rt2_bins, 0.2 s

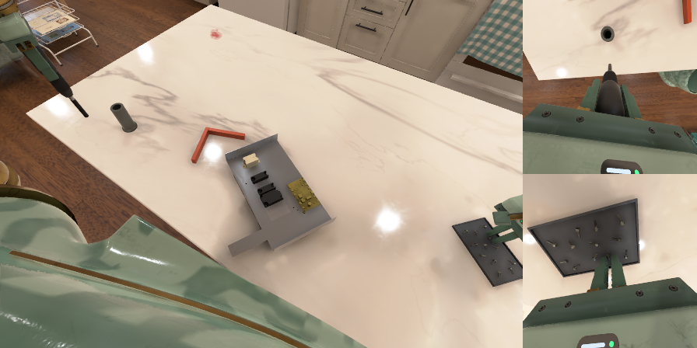R 563 -391 16, 6 -7 -100, 75 66 0, 7. L 332 692 262, -1 0 -100, -41 -91 0, 35. Base. Head 28 58. Camera 127 33 600, 47 25 -85, 47 -88 0

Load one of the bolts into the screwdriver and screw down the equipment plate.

0 128 128 128 128 128 128 235 128 128 128 128 128 128 198 128 128 128 128 128
